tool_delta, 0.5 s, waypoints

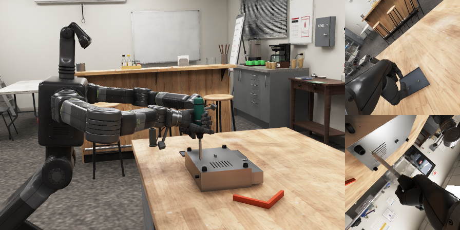R 145 299 1321, 93 9 -34, 32 19 93, 0, tips 37 64 103, 19 34 73, 6 32 73, -8 28 70, -20 27 70. L 79 465 1798, 0 100 0, 23 0 -97, 4, tips 17 -33 106, 18 -61 108, 6 -44 74, -10 -40 66, -21 -39 60. Base. Camera 1303, -1 19 98, 100 4 0

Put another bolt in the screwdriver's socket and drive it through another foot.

R505499501499500499500t497511492i501510479m500511480r499514477l497514478 L500500501500500499501t500500500i500500500m500500500r500501499l500500499 B500500500
